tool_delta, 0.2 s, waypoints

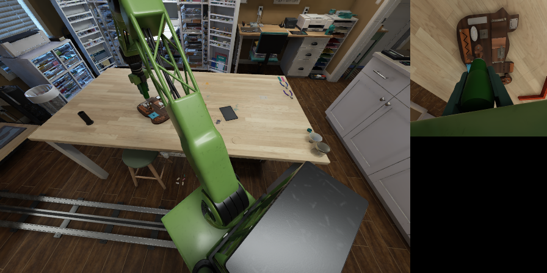R -409 543 825, -3 100 2, 55 -1 83, 37. Base. Camera 710, 0 78 63, 100 0 0

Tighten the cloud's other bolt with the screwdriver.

R500500503500500499492 B500500500
